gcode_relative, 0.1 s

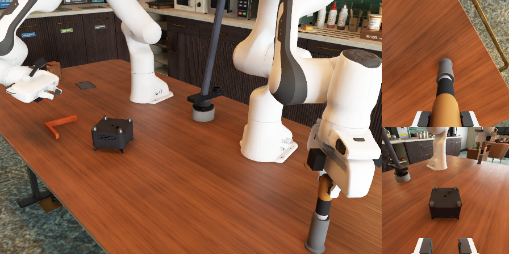R 556 -192 948, -58 74 -34, 79 61 0, 30. L 333 727 939, 4 -2 -100, 60 80 1, 34. Camera 975 980 1368, -61 -66 -43, -74 67 1

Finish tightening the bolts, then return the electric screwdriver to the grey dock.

T2 G91 G1 X0.1 Y0.3 Z-0.4 A-0.1 B-0.1 C0.0 S56.0
